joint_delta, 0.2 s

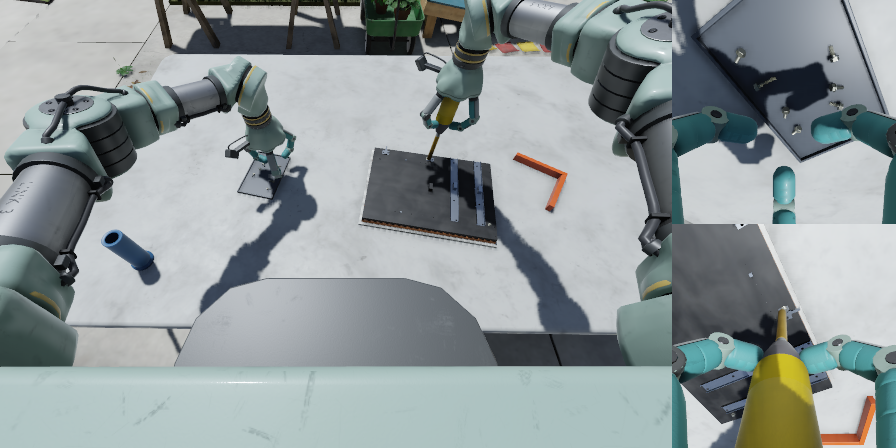R joints 95 23 -112 50 -102 93 -117, 653 -252 899, -1 0 -100, 39 -92 0, 28, tips 0 -25 132, 18 10 132, -17 10 132. L joints 79 22 -96 61 -118 83 90, 628 155 793, 7 -8 -99, 28 96 -6, 43, tips 0 30 133, 26 -15 133, -26 -15 133. Torso joints 349. Base. Head 0 59. Camera 97 0 1368, 52 0 -86, 0 -100 0

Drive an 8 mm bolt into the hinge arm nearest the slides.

R499498501495500502528485t501521486i474482474m522487482 L500500500501500500500501t500500500i500500500m500500500 B500500500
